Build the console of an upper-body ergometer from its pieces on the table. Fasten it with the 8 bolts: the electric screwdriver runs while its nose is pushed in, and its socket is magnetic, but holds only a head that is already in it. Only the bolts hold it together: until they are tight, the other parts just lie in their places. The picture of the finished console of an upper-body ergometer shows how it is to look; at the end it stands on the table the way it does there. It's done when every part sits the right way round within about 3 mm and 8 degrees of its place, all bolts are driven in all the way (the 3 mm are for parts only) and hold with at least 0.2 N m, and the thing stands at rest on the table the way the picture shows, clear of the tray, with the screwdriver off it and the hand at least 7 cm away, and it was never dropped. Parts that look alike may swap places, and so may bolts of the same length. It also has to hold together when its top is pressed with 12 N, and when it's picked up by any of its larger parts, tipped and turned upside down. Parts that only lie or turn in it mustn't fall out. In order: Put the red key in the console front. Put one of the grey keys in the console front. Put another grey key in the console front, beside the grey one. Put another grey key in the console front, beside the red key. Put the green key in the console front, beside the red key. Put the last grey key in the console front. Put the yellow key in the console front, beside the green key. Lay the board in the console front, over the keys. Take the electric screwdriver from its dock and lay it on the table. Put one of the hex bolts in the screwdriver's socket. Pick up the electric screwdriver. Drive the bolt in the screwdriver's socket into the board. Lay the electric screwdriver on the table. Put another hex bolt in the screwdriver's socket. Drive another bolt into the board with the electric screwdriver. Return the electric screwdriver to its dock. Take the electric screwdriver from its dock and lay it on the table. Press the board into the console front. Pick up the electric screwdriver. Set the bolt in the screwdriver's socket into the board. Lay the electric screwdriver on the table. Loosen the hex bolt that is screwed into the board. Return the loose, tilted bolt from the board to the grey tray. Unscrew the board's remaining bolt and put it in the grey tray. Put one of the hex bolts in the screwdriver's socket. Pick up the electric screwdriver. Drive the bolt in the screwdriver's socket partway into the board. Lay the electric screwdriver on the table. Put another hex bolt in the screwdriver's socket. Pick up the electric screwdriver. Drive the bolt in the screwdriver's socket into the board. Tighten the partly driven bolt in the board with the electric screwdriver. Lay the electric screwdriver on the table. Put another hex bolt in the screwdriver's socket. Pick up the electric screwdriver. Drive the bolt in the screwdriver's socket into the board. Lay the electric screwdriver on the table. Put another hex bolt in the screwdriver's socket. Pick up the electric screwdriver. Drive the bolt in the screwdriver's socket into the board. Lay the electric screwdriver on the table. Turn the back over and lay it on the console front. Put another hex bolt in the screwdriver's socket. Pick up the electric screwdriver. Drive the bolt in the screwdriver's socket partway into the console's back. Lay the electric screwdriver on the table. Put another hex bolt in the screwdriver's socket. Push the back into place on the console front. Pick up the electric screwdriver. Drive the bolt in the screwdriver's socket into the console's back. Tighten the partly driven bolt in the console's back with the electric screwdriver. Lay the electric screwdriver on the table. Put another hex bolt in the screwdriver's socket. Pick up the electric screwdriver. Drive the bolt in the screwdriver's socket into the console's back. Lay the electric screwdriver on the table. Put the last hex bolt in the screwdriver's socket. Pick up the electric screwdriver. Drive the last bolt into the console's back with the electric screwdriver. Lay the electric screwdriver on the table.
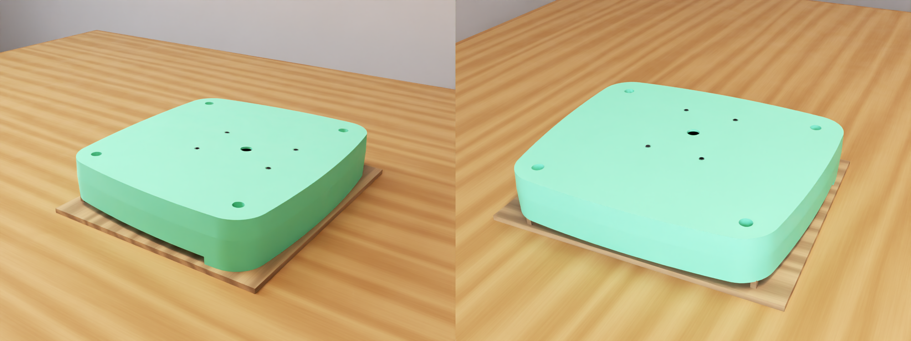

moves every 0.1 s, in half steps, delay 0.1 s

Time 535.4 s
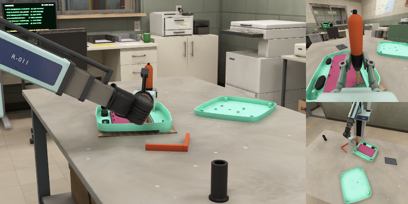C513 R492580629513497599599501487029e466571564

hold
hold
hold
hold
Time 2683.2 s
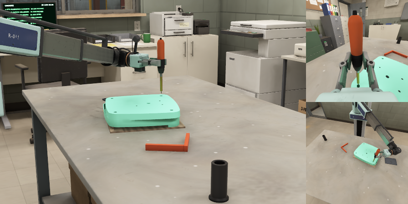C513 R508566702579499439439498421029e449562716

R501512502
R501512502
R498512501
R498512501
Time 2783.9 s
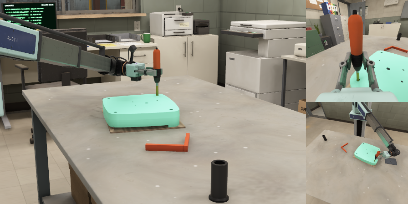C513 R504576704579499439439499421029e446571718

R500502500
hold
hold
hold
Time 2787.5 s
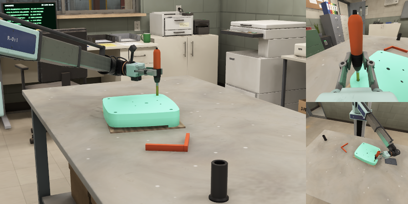C513 R504576704579499439439499421029e446571717

hold
hold
hold
hold
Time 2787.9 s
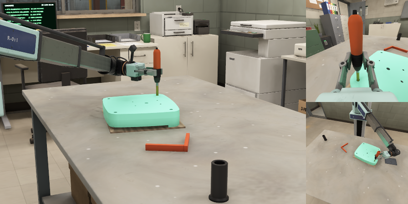C513 R504576704579499439439499421029e446571717

hold
hold
hold
hold
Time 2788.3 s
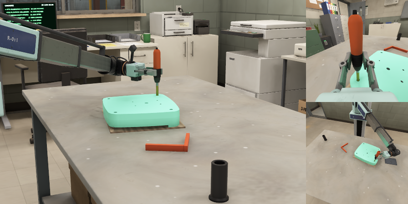C513 R504576704579499439439499421029e446571717

hold
R500486500
R500458500
R498434501
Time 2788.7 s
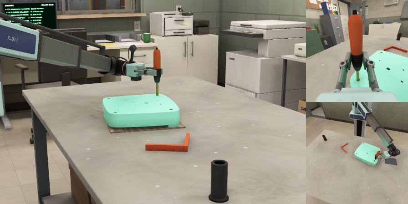C513 R504576704579499439439499421029e446571717

R497428499
R494436490499498498500
R485440474499494498500
R468450446499488498500
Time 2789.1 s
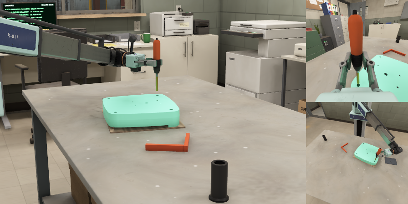C513 R503565704579499439439499421029e445560717

R453466418500482500500
R441484398500476500500
R436492390500474500500
R435494388498474501500
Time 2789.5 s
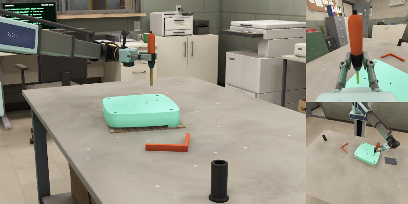C513 R497559692585499447447499415029e436554700

R434496386498476501500
R433498384500476500500
R431498385500476500500
R432498387500476500500
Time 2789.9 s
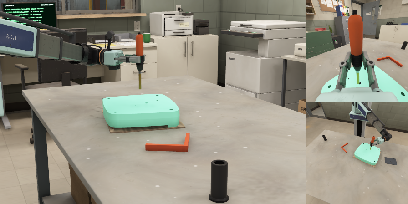C513 R485558672592499460460498408029e421553673

R432496387500476500500
R434496386500476500500
R436498385500476500500
R443508398500478500500
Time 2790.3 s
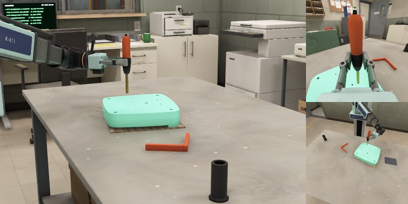C513 R474558653597499475475499403029e408552645

R456520421500482500500
R472534451
R486542475498494501500
R494536490
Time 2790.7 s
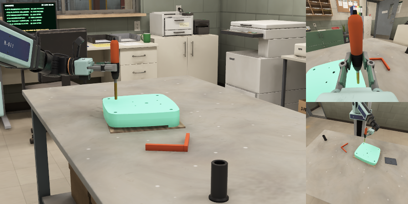C513 R465561638599499486486499401029e399553624

R499522496
hold
R500502500
hold
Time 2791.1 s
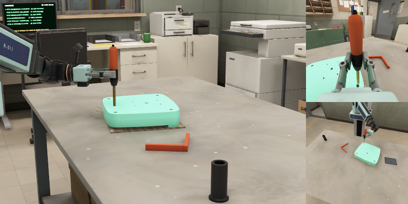C513 R465565637599499487487498401029e398557622

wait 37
R503504501
R503508503
R503512503
R503514503
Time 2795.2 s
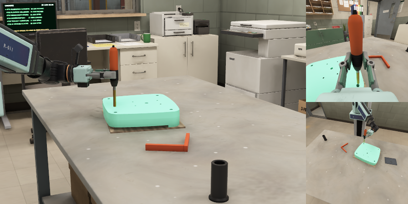C513 R465566637599499487487498401029e398557622

R503512501
R503512501
R501510502
R501510502
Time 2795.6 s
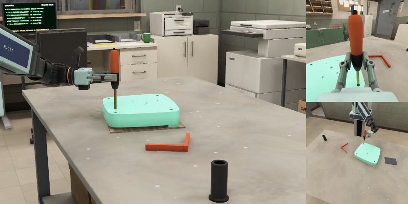C513 R465569638599499487487498401029e399559623

hold
hold
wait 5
R499502498
R497504499
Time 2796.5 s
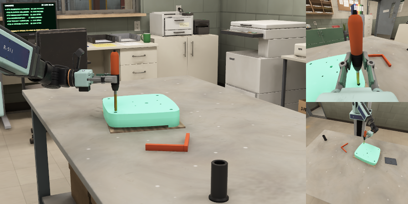C513 R466570638599499487487498401029e399560623

R497506499
R497508499
R497508499
R497508499
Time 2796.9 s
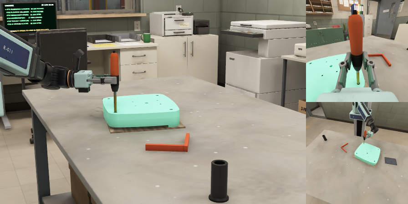C513 R465571638599499487487498401029e399561623

R498510501
R500510500
R500510500
R500508500
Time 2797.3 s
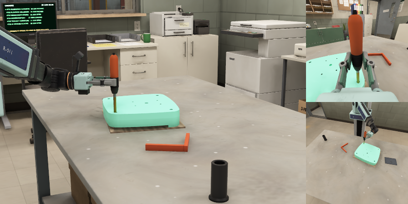C513 R465573638599499487487498401029e399563623

R500506500
R500504500
R500504500
R500504500
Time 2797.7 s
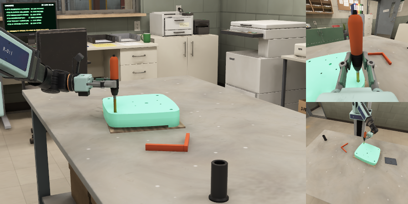C513 R465574638599499487487498401029e399564623

R500504500
R500506500
R500500500
hold
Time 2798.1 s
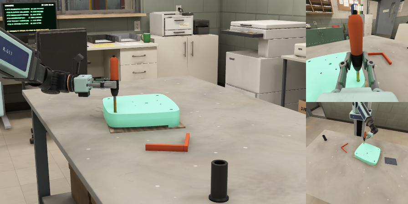C513 R465575638599499487487498401029e399565624

hold
hold
hold
hold
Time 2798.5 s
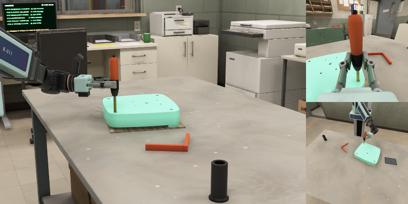C513 R465575638599499487487498401029e399565624

hold
hold
hold
hold
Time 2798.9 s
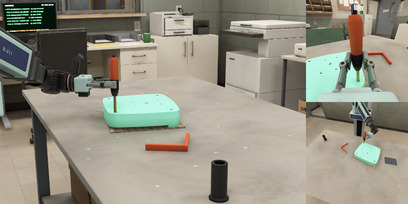C513 R465575638599499487487498401029e399565624

hold
hold
hold
hold
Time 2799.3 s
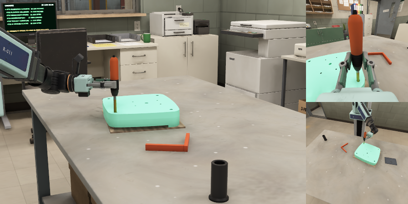C513 R465575638599499487487498401029e399565624

hold
hold
hold
hold
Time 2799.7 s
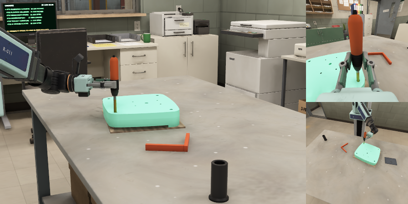C513 R465575638599499487487498401029e399565624

hold
hold
hold
hold
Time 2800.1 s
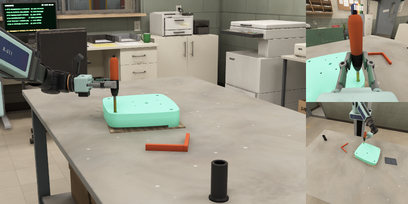C513 R465575638599499487487498401029e399565624

hold
hold
hold
hold
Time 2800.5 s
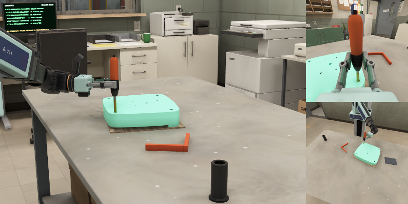C513 R465575638599499487487498401029e399565624

hold
hold
hold
hold
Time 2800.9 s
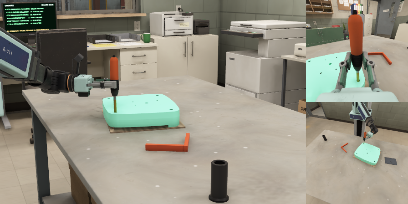C513 R465575638599499487487498401029e399565624

hold
hold
hold
hold
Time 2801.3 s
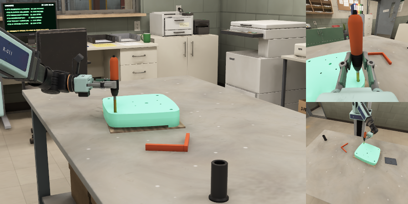C513 R465575638599499487487498401029e399565624

hold
hold
R500502500
R500504500
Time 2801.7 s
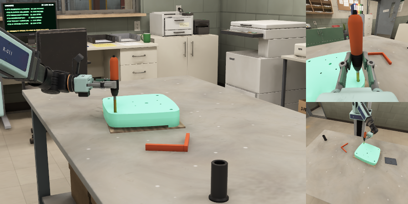C513 R465575638599499487487498401029e399565624

hold
R500504500
R500504500
hold
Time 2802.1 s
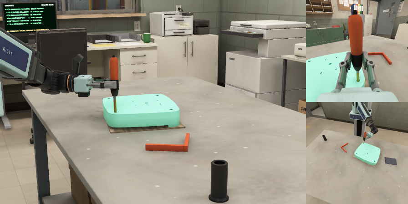C513 R465575638599499487487498401029e399565624

R500506500
hold
hold
hold
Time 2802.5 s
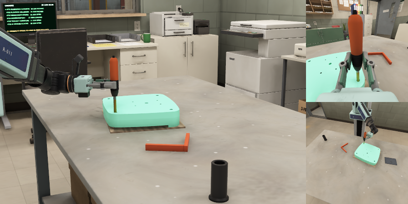C513 R465575638599498487487498401029e399565624

hold
hold
R500504500501500502500
hold
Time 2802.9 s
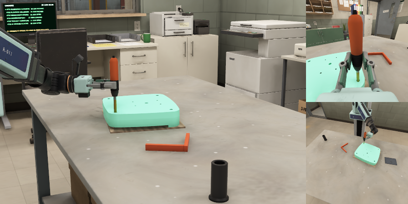C513 R465575638599498487487498401029e399565624

R500506500
hold
hold
hold
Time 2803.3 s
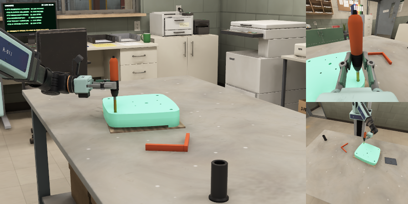C513 R465575637599498487487498401029e399565623

hold
hold
hold
R500504500
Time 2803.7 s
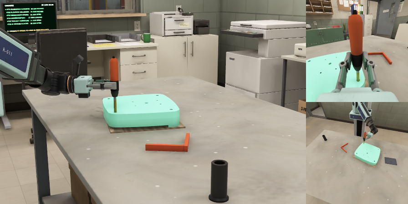C513 R465575637599498487487498401029e399566623

hold
hold
hold
hold
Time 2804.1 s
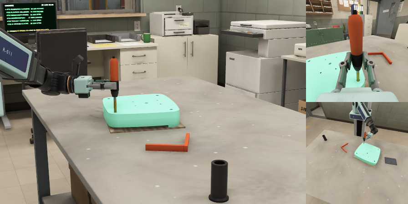C513 R465576637599498487487499401029e399566623

hold
hold
hold
hold
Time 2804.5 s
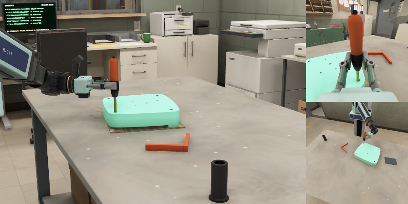C513 R465576637599498487487499401029e399566623

hold
hold
R500506500
hold
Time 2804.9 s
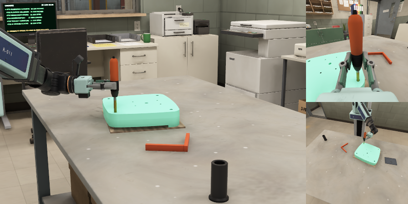C513 R465576637599498487487499401029e399566623

hold
hold
hold
hold
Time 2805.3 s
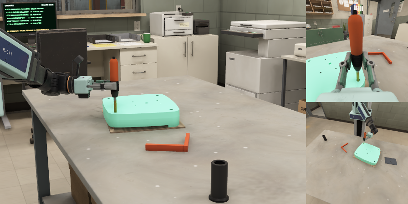C513 R465576637599498487487499401029e399566623

hold
hold
hold
R500506500
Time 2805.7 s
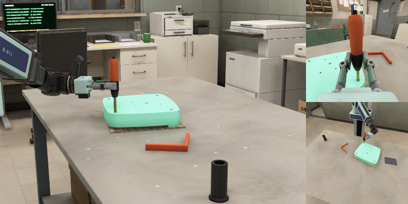C513 R465576637599498487487499401029e399566623

hold
hold
hold
hold
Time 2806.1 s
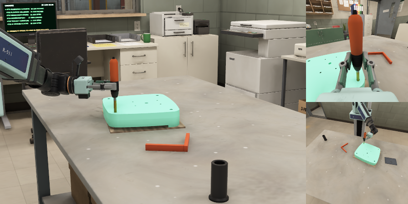C513 R465576637599498487487499401029e399566623

hold
hold
hold
hold
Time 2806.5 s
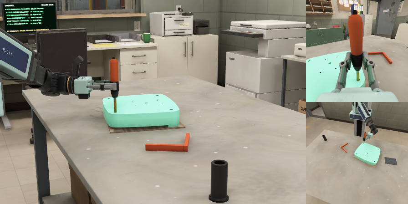C513 R465576637599498487487499401029e399566623

hold
hold
hold
hold
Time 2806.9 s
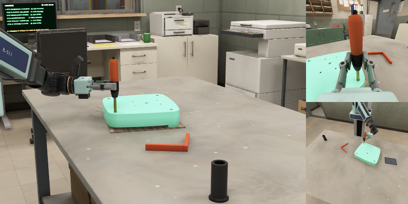C513 R465576637599498487487499401029e399566623

hold
hold
R501506502
hold
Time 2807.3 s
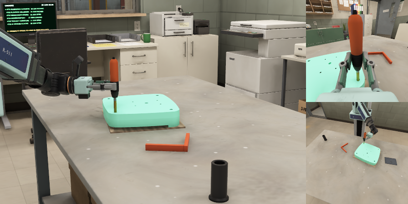C513 R465576637599498487487499401029e399566623

hold
R500504500
hold
hold
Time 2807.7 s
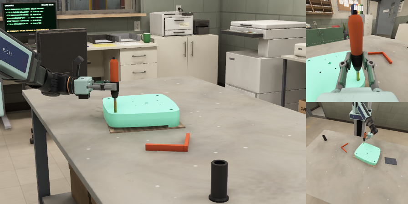C513 R465576637599498487487498401029e399566624

R500506500
hold
hold
hold
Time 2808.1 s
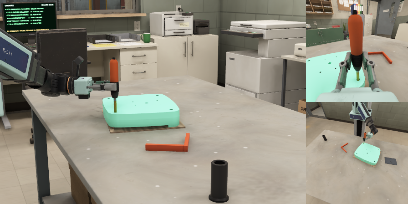C513 R465577637599498487487499401029e399567623

hold
hold
R500504500
hold
